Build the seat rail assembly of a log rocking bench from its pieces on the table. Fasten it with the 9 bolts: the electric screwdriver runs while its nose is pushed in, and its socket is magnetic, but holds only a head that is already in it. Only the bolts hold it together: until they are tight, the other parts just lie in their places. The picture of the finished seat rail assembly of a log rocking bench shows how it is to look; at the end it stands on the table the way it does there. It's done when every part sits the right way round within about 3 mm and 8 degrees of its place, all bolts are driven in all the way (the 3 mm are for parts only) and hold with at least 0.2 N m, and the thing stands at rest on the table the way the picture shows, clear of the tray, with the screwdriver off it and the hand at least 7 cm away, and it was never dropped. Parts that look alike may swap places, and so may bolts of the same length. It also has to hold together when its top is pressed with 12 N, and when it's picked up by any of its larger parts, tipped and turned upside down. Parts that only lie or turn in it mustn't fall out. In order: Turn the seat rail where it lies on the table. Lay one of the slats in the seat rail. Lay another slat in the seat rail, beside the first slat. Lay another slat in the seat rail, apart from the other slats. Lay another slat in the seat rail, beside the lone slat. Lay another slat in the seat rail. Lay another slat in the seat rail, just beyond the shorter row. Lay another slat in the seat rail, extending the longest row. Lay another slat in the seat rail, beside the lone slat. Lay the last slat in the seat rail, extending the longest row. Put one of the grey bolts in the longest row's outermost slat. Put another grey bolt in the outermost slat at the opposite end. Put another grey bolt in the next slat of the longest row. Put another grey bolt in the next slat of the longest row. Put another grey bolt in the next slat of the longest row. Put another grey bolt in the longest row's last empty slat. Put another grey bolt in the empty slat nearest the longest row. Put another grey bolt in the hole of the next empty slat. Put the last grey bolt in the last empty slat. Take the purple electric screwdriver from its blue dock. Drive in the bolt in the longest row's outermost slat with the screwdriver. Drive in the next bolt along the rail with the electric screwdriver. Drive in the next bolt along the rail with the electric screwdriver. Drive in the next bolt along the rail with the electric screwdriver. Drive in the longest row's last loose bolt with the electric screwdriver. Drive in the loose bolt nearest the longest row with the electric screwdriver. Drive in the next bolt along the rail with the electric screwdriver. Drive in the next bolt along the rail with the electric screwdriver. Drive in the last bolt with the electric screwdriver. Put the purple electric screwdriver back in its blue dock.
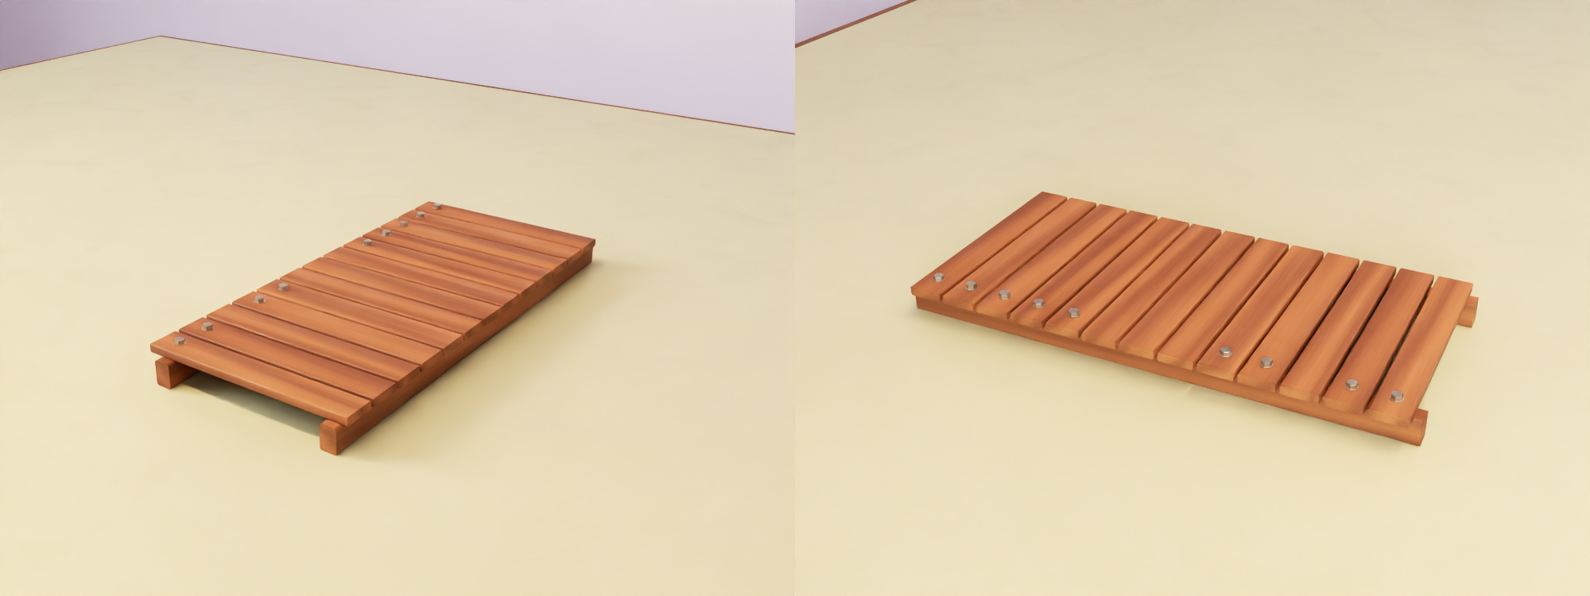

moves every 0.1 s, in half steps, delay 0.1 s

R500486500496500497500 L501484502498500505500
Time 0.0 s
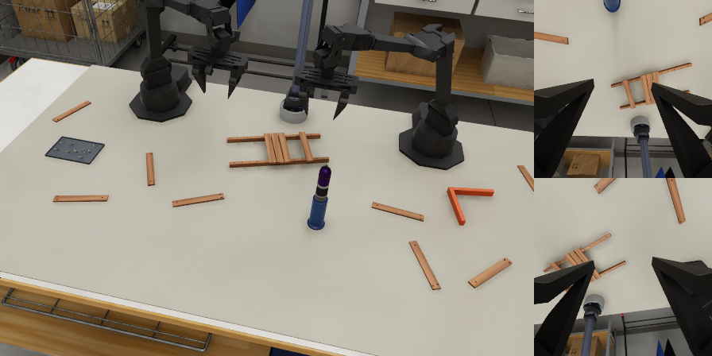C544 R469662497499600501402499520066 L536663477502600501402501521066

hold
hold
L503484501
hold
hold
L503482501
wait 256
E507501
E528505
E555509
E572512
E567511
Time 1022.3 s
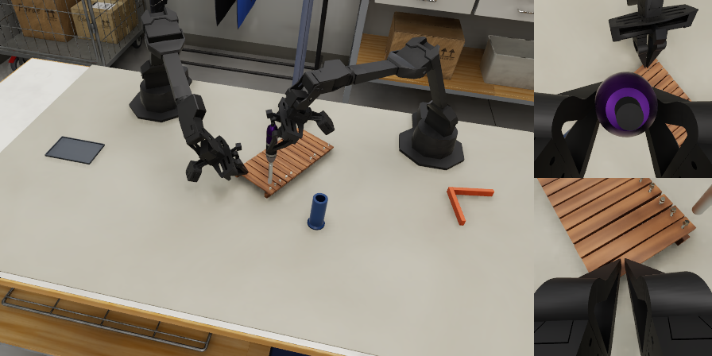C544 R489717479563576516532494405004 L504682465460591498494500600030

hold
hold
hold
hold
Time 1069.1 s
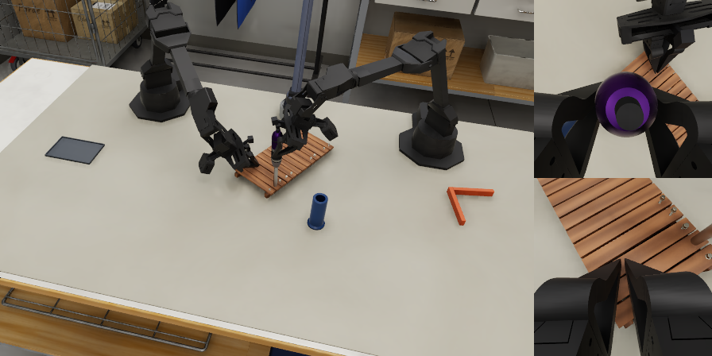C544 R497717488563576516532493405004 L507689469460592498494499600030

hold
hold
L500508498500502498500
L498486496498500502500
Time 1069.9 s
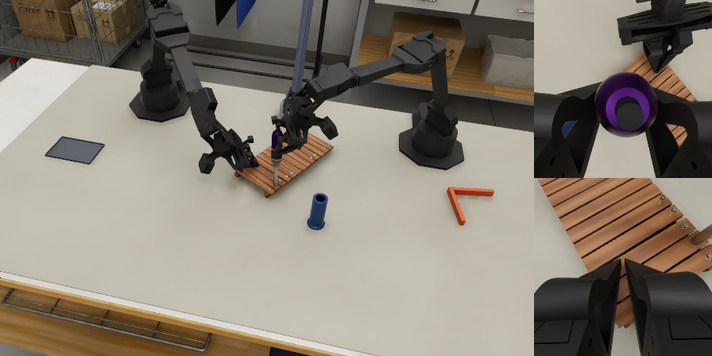C544 R497717488563576516532493405004 L507688469460592499494499600030

L500404500
L507404507
L512410515493500515500
L514422523
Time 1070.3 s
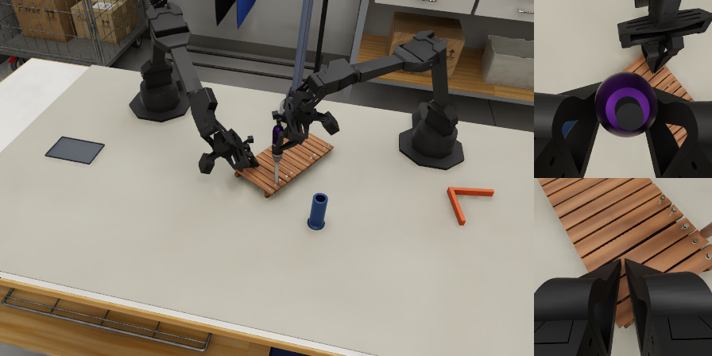C544 R497717488563576516532493405004 L508684469460592498494499600030

L517440528493502515500
L513456525
L510462517
hold
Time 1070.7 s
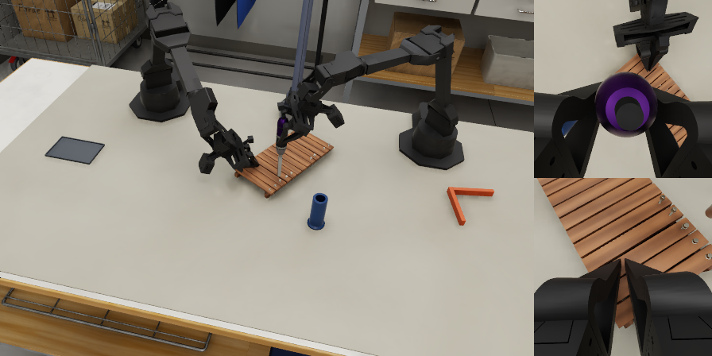C544 R497717488563576516532493405004 L511681472458591497494500600030

L503458506
hold
hold
hold
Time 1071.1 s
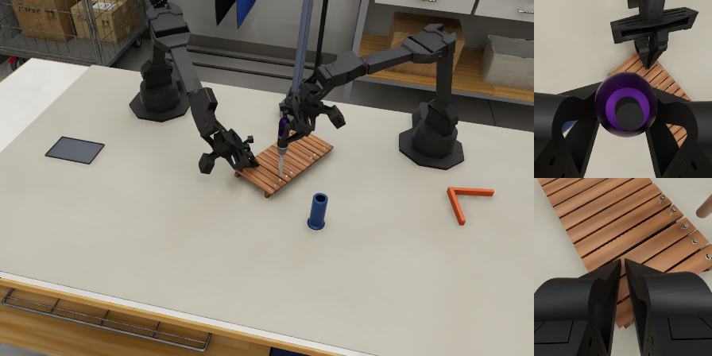C544 R497717488563576516532493405004 L511682473458591497494500600030

hold
hold
hold
hold
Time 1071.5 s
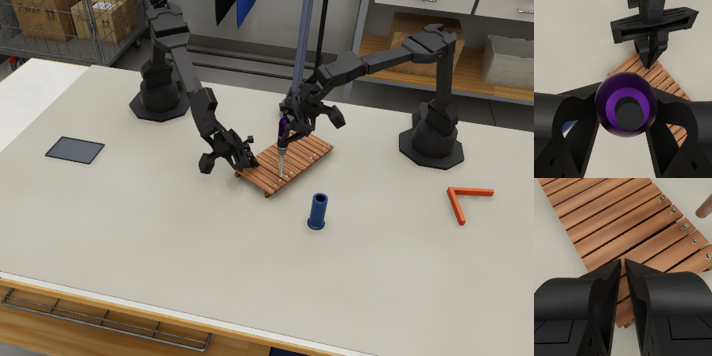C544 R497717488563576516532493405004 L511682473458591497494500600030

hold
hold
hold
hold
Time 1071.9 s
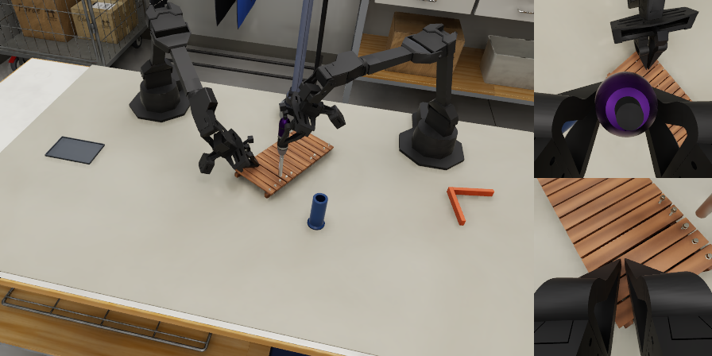C544 R497717488563576516532493405004 L511682473458591497494500600030

hold
hold
hold
hold
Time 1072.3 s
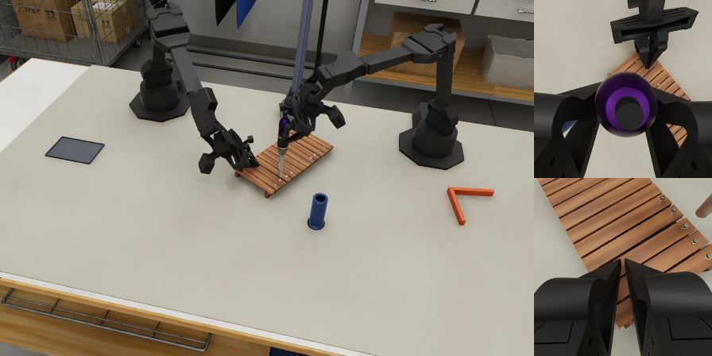C544 R497717488563576516532493405004 L511682473458591497494500600030

hold
hold
hold
hold
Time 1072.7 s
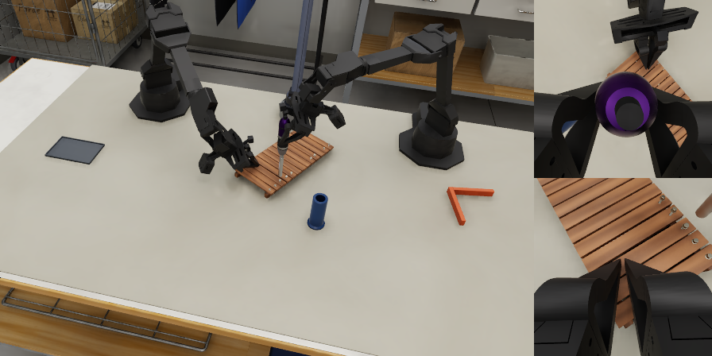C544 R497717488563576516532493405004 L511682473458591497494500600030

hold
hold
hold
hold
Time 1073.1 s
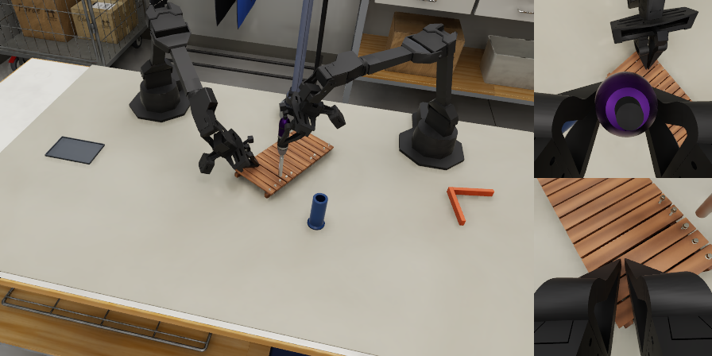C544 R497717488563576516532493405004 L511682473458591497494500600030

hold
hold
hold
hold
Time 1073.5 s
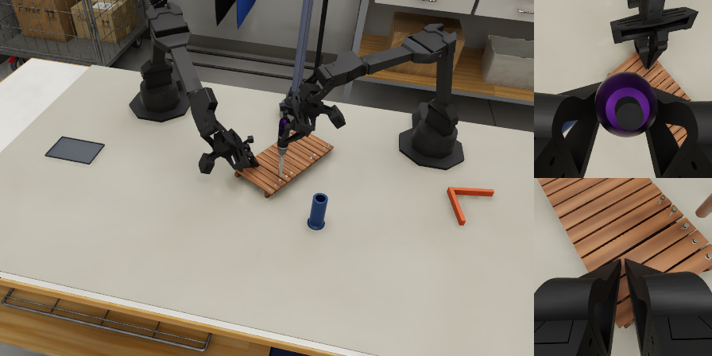C544 R497717488563576516532493405004 L511682473458591497494500600030

hold
hold
hold
hold
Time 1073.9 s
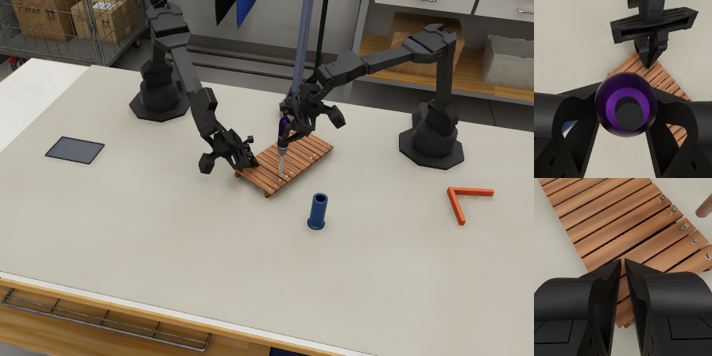C544 R497717488563576516532493405004 L511682473458591497494500600030

hold
hold
hold
hold
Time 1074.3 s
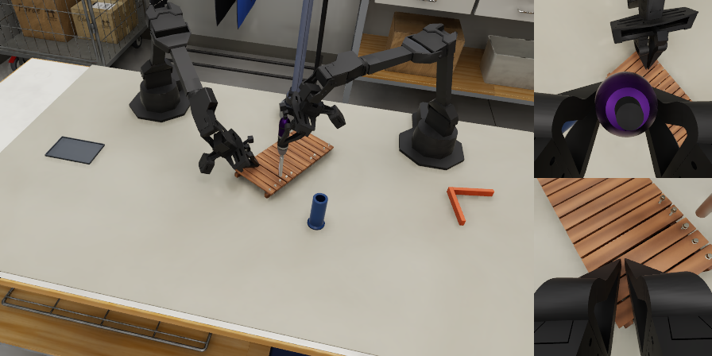C544 R497717488563576516532493405004 L511682473458591497494500600030

hold
hold
hold
hold
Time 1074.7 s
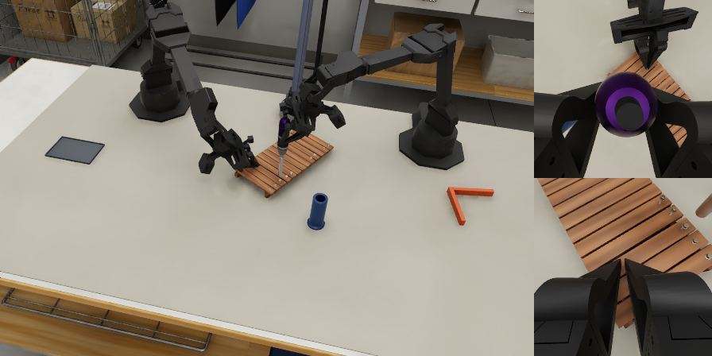C544 R497717488563576516532493405004 L511682473458591497494500600030

hold
hold
hold
hold
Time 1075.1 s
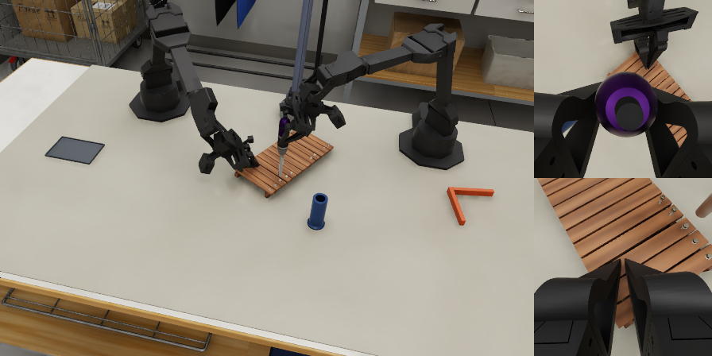C544 R497717488563576516532493405004 L511682473458591497494500600030

hold
hold
hold
hold
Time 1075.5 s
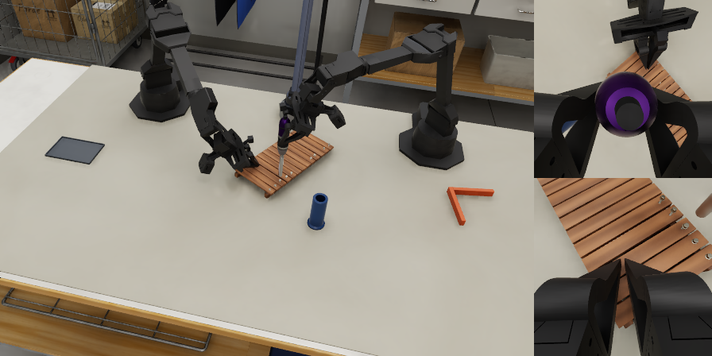C544 R497717488563576516532493405004 L511682473458591497494500600030

L498460500497500510500
L498468498
L498472498
L500472500
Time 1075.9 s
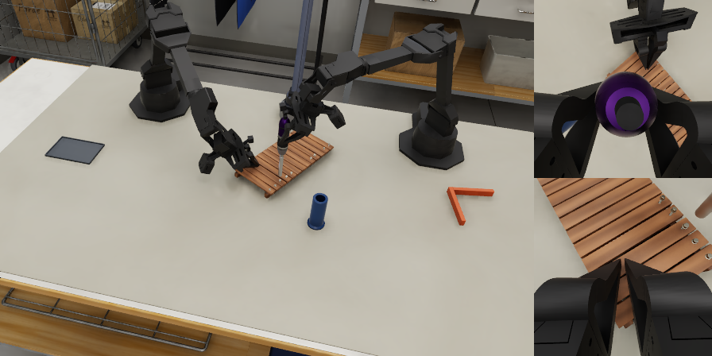C544 R497717488563576516532493405004 L511682473457590498495500600030

L502484500
L500498500498500504500
L500498498500500504500
L500496498
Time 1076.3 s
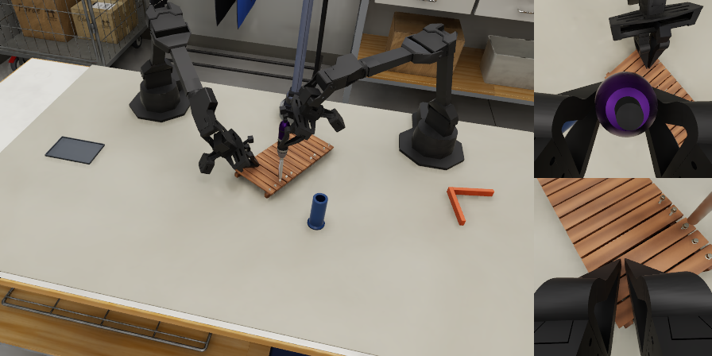C544 R497717488563576516532493405004 L512685473457590498495500600030

L502496496500500502500
L501496492498498502500
L501492492496498502500
L499490492
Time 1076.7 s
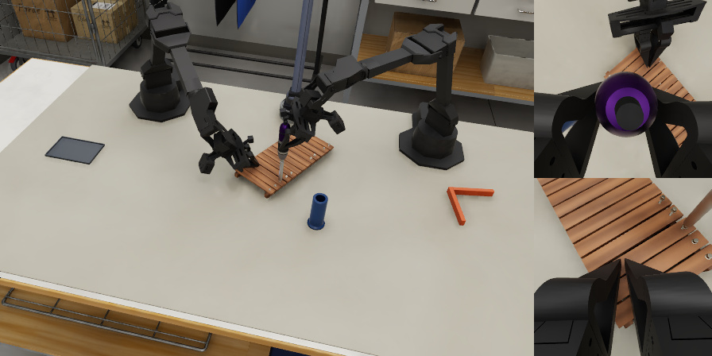C544 R497717488563576516532493405004 L512686473458591498495500600030

L498488496
L494488503498500504500
L493488509500502504500
L491488513502502504500
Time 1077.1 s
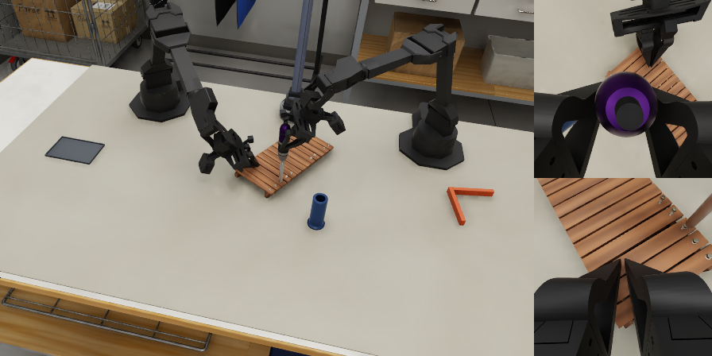C544 R497717488563576516532493405004 L512686472458591497494500600030

L492488515
L492490515
L497488510
L501490506500500500500
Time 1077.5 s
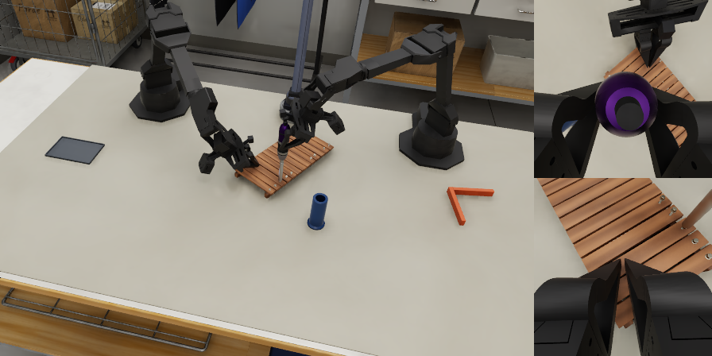C544 R497717488563576516532493405004 L512687473458591498495500600030

L500490502
L502490500498500500500
L502490496
L503490494
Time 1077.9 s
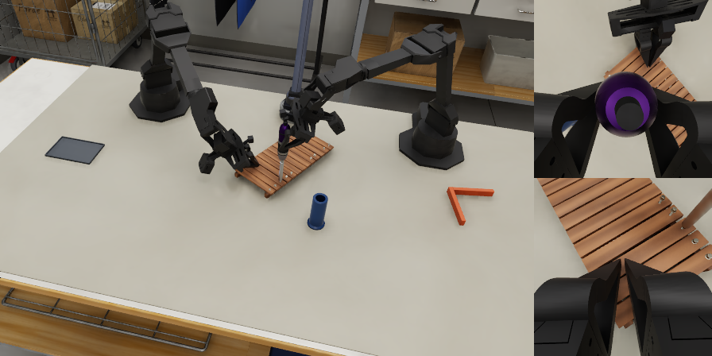C544 R497717488563576516532493405004 L512687473458591498495499600030

L500490496
L498488500498500502500
L496488502
L496488504500500502500
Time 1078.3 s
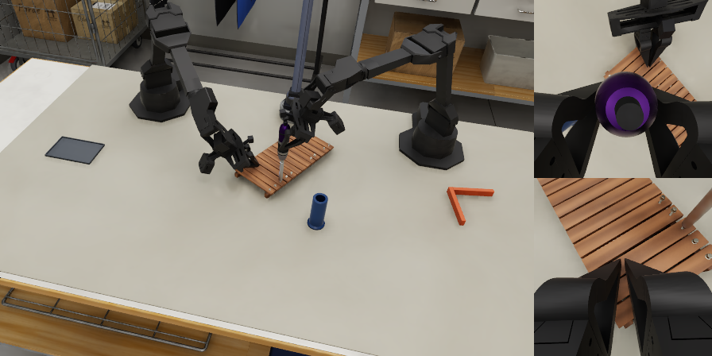C544 R497717488563576516532493405004 L512687473458591498495500600030

hold
hold
hold
hold
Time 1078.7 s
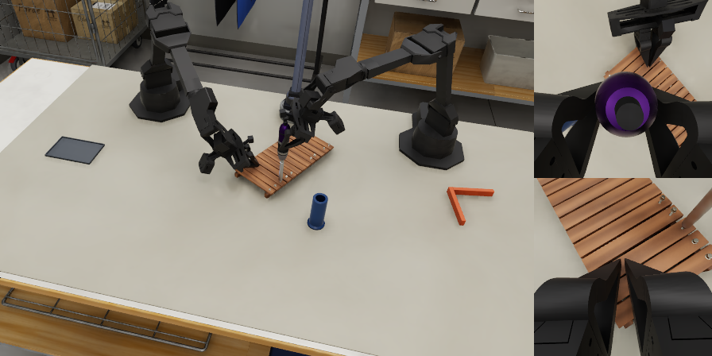C544 R497717488563576516532493405004 L512687473458591498495500600030

hold
hold
hold
hold
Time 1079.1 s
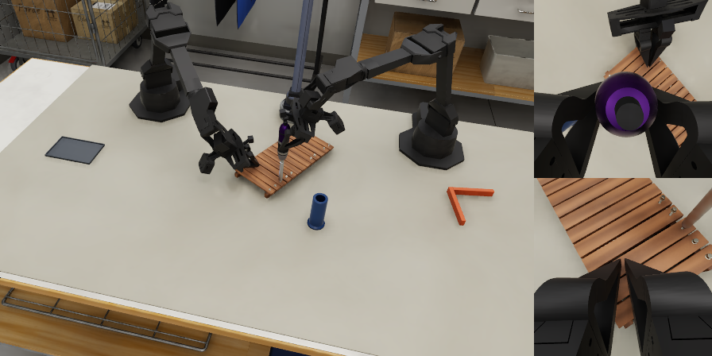C544 R497717488563576516532493405004 L512687473458591498495500600030

hold
hold
hold
hold
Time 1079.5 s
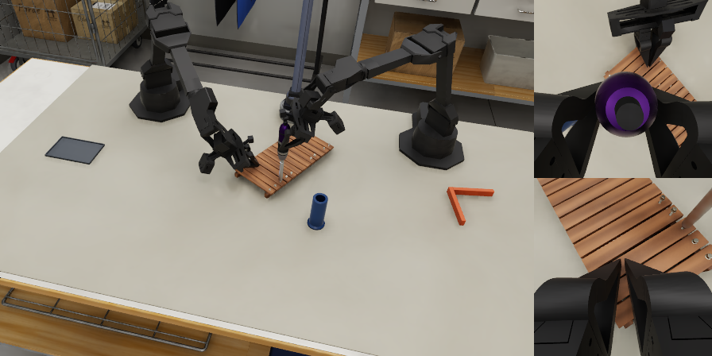C544 R497717488563576516532493405004 L512687473458591498495500600030

hold
hold
hold
hold
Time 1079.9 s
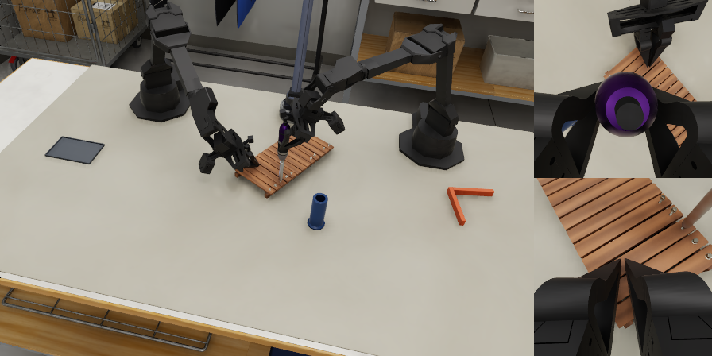C544 R497717488563576516532493405004 L512687473458591498495500600030

hold
hold
hold
hold
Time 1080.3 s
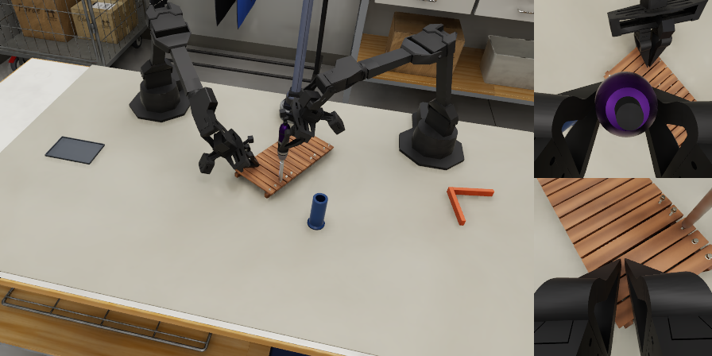C544 R497717488563576516532493405004 L512687473458591498495500600030

hold
hold
hold
hold
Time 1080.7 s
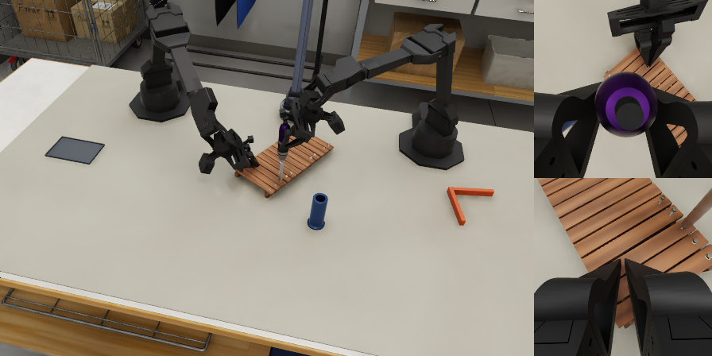C544 R497717488563576516532493405004 L512687473458591498495500600030

hold
hold
hold
hold
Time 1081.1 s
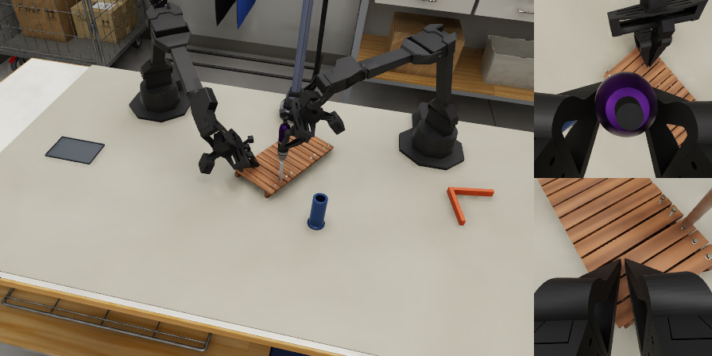C544 R497717488563576516532493405004 L512687473458591498495500600030

hold
hold
hold
hold
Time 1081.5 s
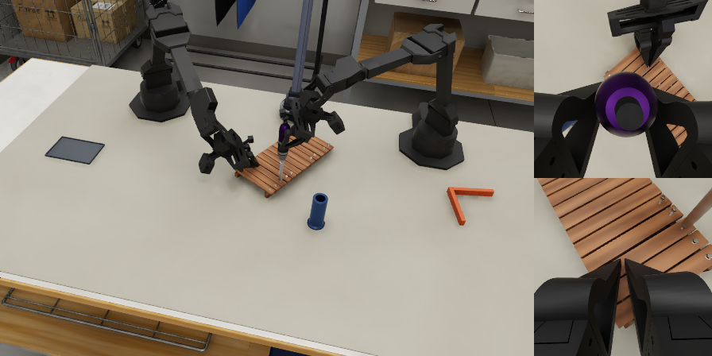C544 R497717488563576516532493405004 L512687473458591498495500600030

hold
hold
hold
hold
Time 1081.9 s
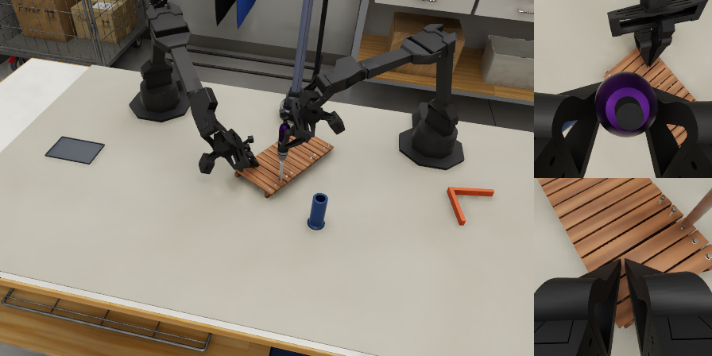C544 R497717488563576516532493405004 L512687473458591498495500600030

hold
hold
hold
hold
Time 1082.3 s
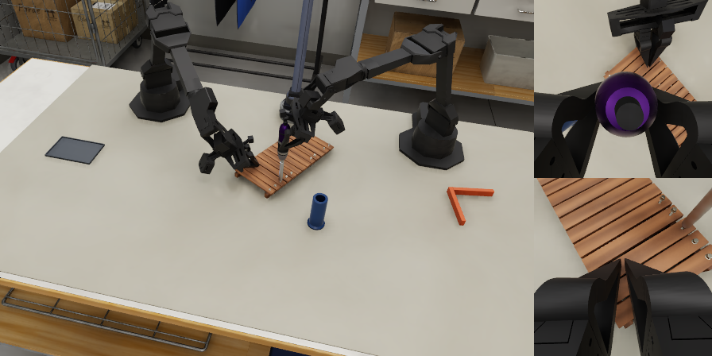C544 R497717488563576516532493405004 L512687473458591498495500600030

hold
hold
hold
hold
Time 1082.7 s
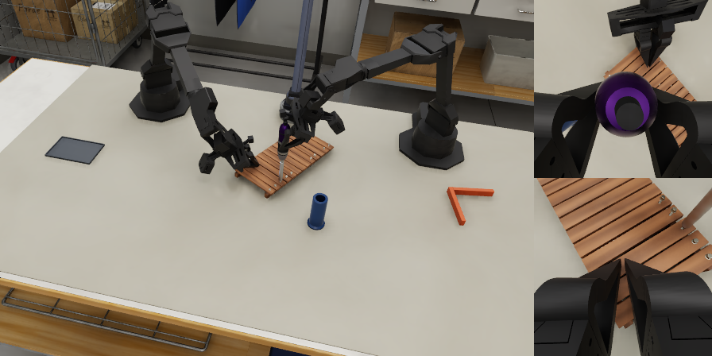C544 R497717488563576516532493405004 L512687473458591498495500600030

hold
hold
hold
hold
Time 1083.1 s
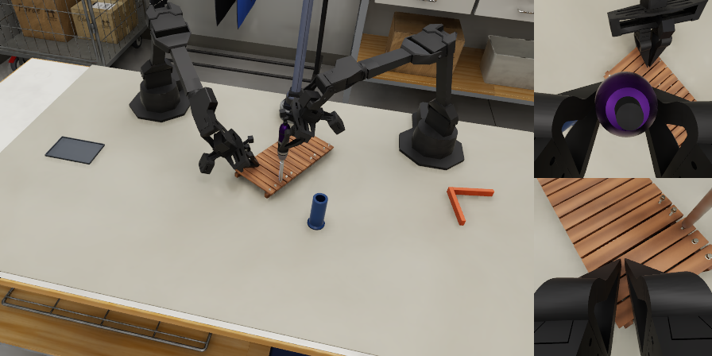C544 R497717488563576516532493405004 L512687473458591498495500600030

hold
hold
hold
hold
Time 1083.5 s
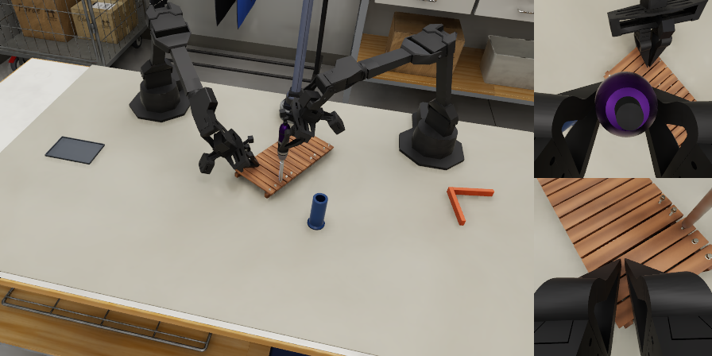C544 R497717488563576516532493405004 L512687473458591498495500600030

hold
L497490506
L497490506502500502500
L497490508
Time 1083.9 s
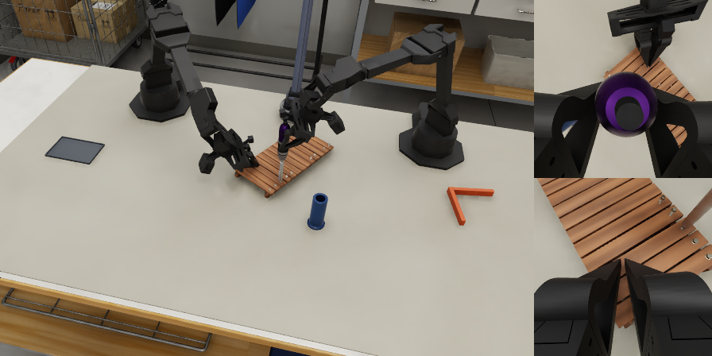C544 R497717488563576516532493405004 L512687473458591498495500600030

hold
L496490502
L496490498498498504500
L498490496
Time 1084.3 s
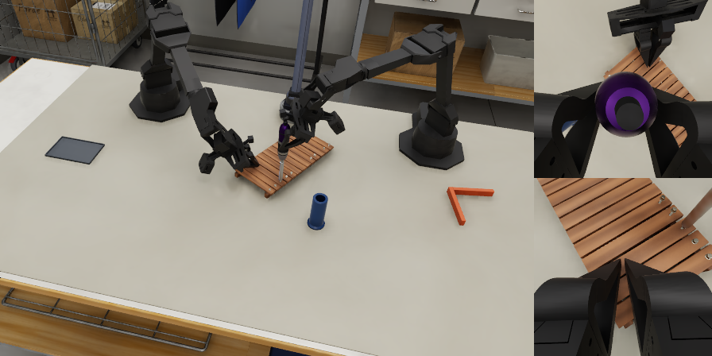C544 R497717488563576516532493405004 L512687473458591498495499600030

L497490494
L499490494496500502500
hold
L500490498498500500500
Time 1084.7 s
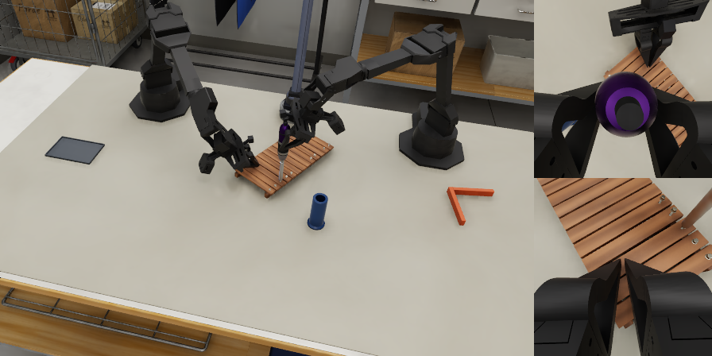C544 R497717488563576516532493405004 L512687473458591498494499600030

L502490502500502500500
L502488504
L501488506
R495522507 L499488506502500502500
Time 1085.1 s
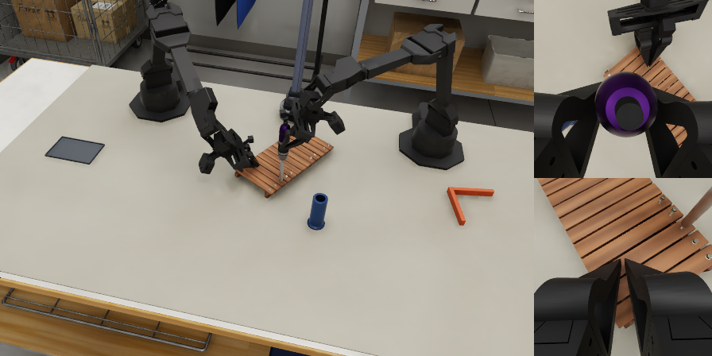C544 R497717488563576516532493405004 L512687473459591499495499600030

L497486506
L498486502500500504500
L498486498498498504500
L498486496
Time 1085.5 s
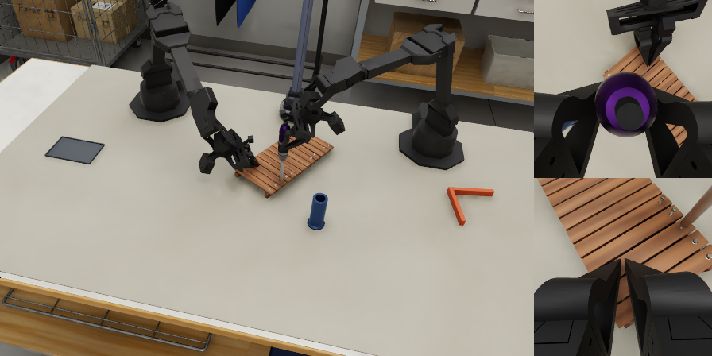C544 R497717488563576516532493405004 L512687473459591499495499600030

hold
L500486496
hold
hold
